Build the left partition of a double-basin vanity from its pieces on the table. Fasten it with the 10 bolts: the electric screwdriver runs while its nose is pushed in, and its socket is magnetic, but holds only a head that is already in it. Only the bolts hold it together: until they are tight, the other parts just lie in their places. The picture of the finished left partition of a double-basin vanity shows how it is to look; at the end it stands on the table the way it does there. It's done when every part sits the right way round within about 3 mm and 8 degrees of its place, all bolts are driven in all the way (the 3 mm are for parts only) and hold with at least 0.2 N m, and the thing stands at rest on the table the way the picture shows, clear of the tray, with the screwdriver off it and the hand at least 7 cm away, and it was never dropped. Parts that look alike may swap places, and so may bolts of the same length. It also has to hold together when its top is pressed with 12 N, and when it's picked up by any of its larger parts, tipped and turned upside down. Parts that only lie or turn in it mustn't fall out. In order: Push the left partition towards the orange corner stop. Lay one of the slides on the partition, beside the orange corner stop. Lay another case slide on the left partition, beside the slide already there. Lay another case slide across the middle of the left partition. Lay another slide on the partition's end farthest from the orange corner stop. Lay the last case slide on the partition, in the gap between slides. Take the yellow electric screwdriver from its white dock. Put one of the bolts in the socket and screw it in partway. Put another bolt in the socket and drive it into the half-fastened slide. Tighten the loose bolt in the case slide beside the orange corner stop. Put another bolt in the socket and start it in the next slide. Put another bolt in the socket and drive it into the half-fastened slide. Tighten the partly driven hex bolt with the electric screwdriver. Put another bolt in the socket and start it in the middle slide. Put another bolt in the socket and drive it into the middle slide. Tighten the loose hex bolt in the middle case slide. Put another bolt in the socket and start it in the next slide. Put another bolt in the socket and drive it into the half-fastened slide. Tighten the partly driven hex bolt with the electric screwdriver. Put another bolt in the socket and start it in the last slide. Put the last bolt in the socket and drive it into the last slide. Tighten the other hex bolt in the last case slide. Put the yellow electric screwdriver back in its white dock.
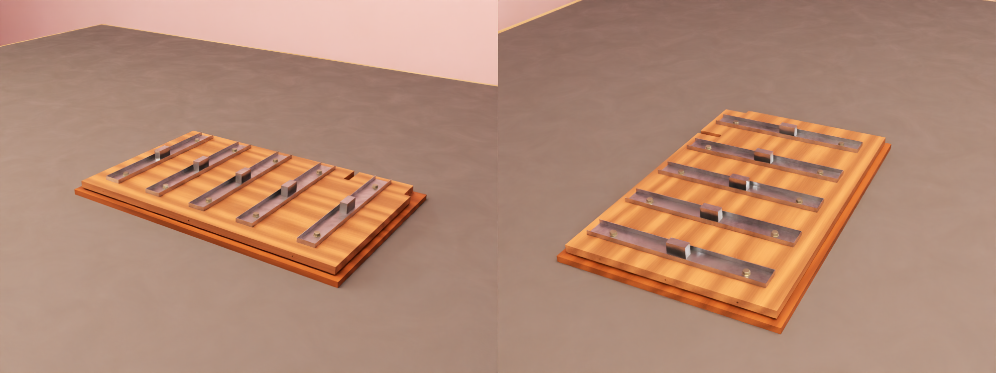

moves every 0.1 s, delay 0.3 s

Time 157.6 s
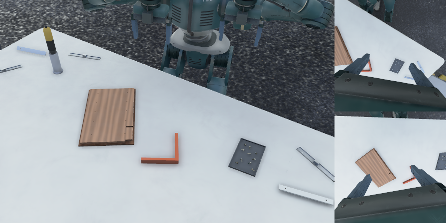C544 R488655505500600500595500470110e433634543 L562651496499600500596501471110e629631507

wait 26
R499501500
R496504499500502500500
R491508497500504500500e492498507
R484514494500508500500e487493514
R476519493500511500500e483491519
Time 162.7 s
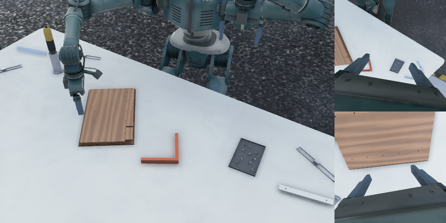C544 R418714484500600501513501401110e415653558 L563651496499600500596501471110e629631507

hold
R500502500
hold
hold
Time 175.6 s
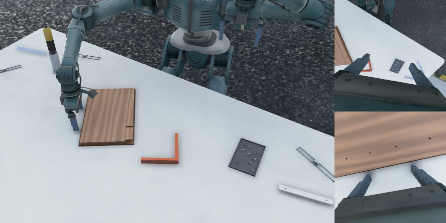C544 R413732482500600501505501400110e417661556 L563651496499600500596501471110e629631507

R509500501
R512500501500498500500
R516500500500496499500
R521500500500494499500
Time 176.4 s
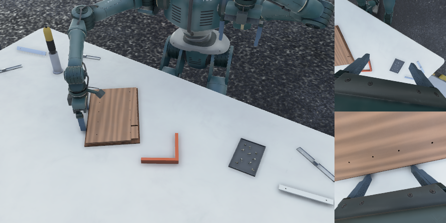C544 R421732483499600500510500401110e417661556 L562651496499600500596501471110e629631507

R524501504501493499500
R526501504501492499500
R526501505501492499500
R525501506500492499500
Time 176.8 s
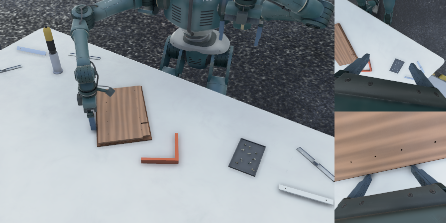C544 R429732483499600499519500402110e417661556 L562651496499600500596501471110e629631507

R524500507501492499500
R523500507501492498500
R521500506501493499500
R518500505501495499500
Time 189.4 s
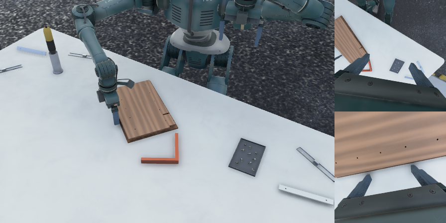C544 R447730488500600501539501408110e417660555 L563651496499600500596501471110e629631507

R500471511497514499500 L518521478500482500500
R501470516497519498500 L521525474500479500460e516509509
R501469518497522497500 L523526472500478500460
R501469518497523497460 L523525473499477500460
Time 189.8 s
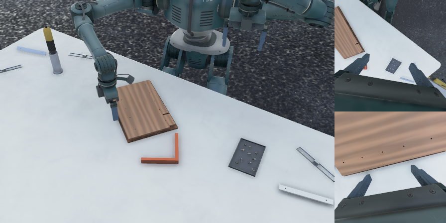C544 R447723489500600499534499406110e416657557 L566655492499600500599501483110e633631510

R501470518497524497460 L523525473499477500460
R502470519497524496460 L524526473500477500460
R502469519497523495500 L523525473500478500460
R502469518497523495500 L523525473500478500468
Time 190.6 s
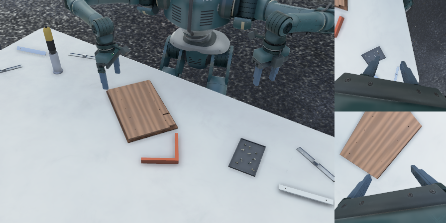C544 R448698504505599488470490405109e406648575 L586676469499600500589501546052e643641515

R499470518498523494460 L521525472500477500500
R500469519498523493465 L521525473500478500500
R500470519498523492500 L522525473499478500500
R500471519498522493500 L524526472499477499500
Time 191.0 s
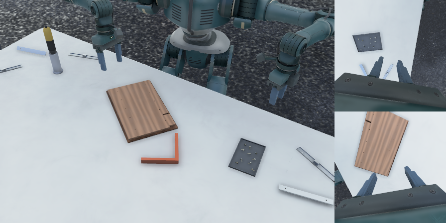C544 R448685512508598482439490421073e404644584 L596687458499600500569501573038e644644515

R501474517499519494500 L523526471499477499500
R501478514499515494500 L522525471499478500500
R501485509500511495500 L519522475500481500500
R501492505500507497500 L515517480500484500500
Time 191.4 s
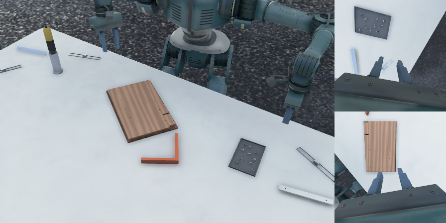C544 R448673520510596475416495446038e402642593 L606698447500600500541501591038e642647513

R500496502 L510512486499489500500
R500499501 L506507491499494500500
L502503496
hold
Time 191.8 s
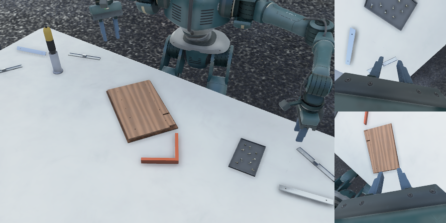C544 R449666524512595473408500461038e402641596 L614707437500600500514500599038e637650508

L500500500
hold
L500500500500499500500
hold
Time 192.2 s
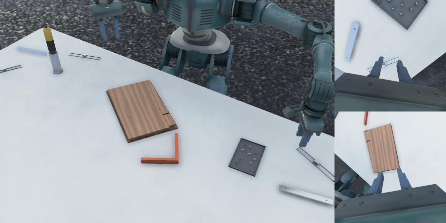C544 R449666524512595472408501461038e402641596 L616709434500600499509501600038e635650507

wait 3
B499500500
B496501500
B493502500
B490503500
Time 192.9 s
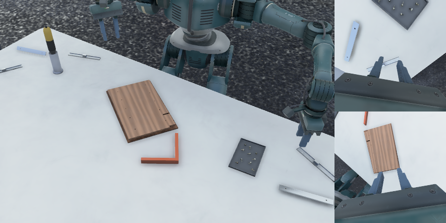C544 R449666524512595473408501461038e402641596 L616709434500600499508501600038e635650507

B488503500
B486503500
B486504500
B486504500
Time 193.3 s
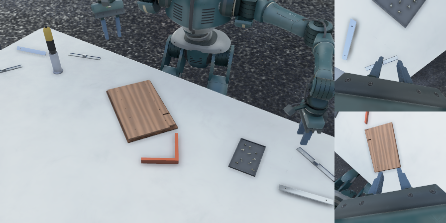C544 R450666527512595473408501461038e403641599 L618709437500600499508501600038e637650509

B486504500
B487503500
B490503499
B493502499
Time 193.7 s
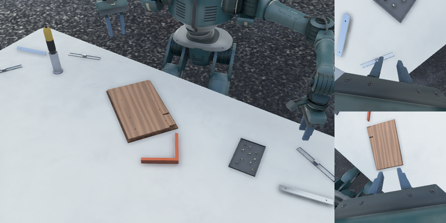C544 R454666532512595473408501461038e407641604 L621709442500600499508501600038e640650514

B495501500
hold
hold
hold
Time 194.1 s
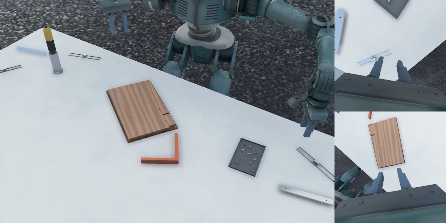C544 R456666536512595473408500461038e409641608 L623709446500600499508501600038e642650518

hold
hold
hold
hold
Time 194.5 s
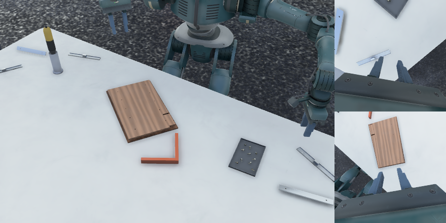C544 R456666536512595473408501461038e409641608 L623709446500600499508501600038e643650519

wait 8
B501502498
B503507495
B505513490
B507518486
B509523482
B511528479
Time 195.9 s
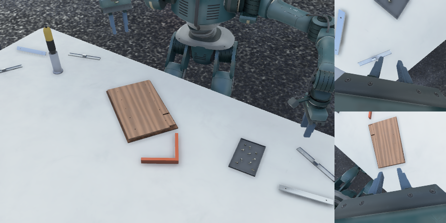C544 R456666536512595472407501462038e410641608 L623709444500600499509501600038e643650517

B512532476
B513534474
B514536472
B515537471
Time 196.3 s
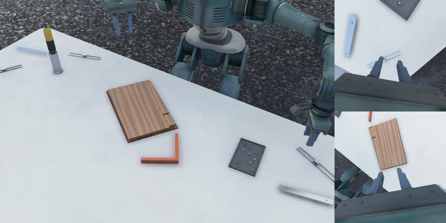C544 R461666534510595472405501467038e418641609 L622709433500600499514501599038e646650506

B515537471
B515536472
B514534474
B512531476
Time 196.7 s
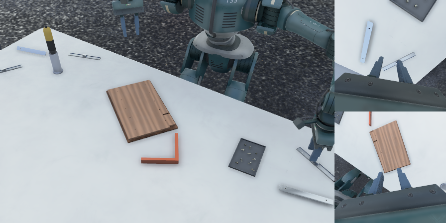C544 R468666530508595471403501475038e431641609 L620709417500600499522501597038e650650488

B510528478
B509524482
B507519486
B505513490
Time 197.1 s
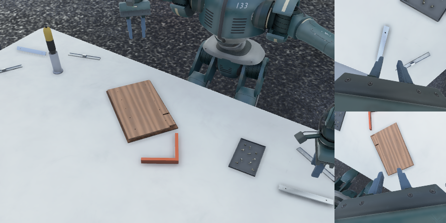C544 R474666527506595471402501482038e443641607 L617709402500600499530501595038e652650471

B503507494
hold
hold
hold
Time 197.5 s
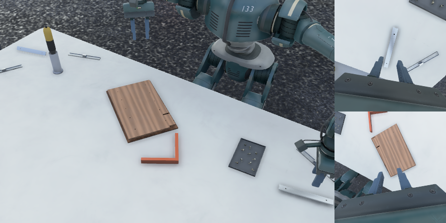C544 R477666524505595470401500486038e450641606 L615709395500600499533501594038e653650461

hold
hold
hold
hold
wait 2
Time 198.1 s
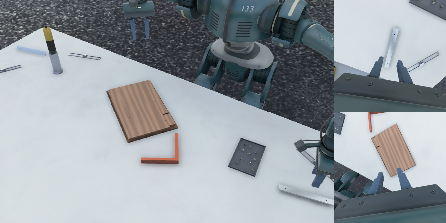C544 R476666524505595470401501486038e450641606 L615709395500600499533501594038e652650460

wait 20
L500504500
L499510500
L498520501
L498528501
L499532501
L500531500
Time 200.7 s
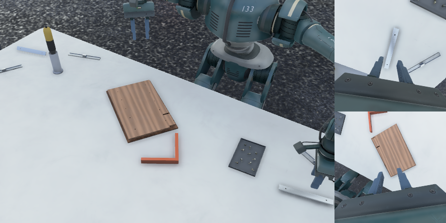C544 R476666525505595470401501486038e450641606 L615712395500600499533501594038e652651460

L500524500
L500515500
L500507500
hold
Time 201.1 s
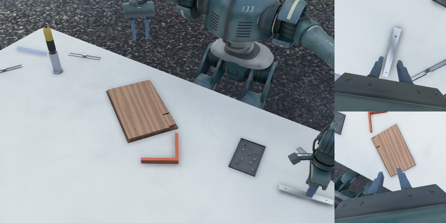C544 R476666524505595470401501486038e450641606 L615725395500600499533501594038e651656459

hold
hold
hold
L500500500
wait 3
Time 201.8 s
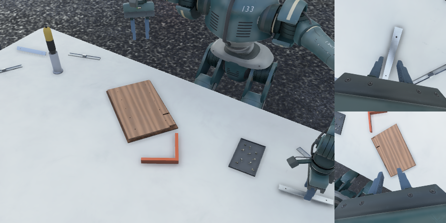C544 R476666524505595470401501486038e450641606 L614728395500600499534501594038e651657459

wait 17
L500501500
L500504500
L499506500
L499506500500501500500
L499505500
L500505500
L500505500
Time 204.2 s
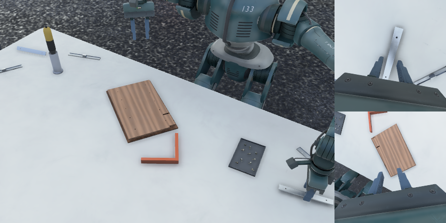C544 R476666524505595470401501486038e450641606 L614729395500600499534501594038e650658459

L500506500
L500505500
L500505500
L500505500
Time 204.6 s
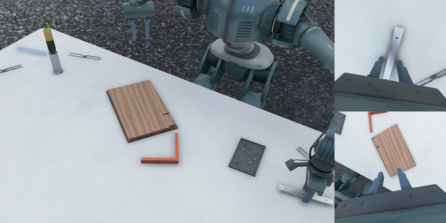C544 R476666524505595470401501486038e450641606 L614731395500600499534501594038e650659459

L500506500
L500500500
hold
hold
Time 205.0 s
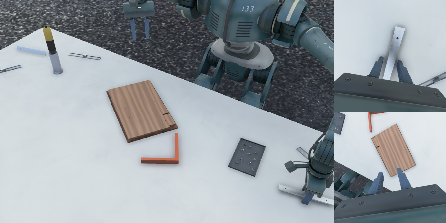C544 R476666525505595470401501486038e450641606 L614733395500600499534501594038e649660459

hold
hold
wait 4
L500500500500500500496
hold
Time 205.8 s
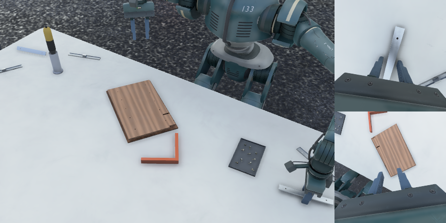C544 R476666524505595470401501486038e450641606 L614733395500600499534501594038e649660459

L501500500500500500496
hold
L500500500500500500496
hold
L500500500500500500496
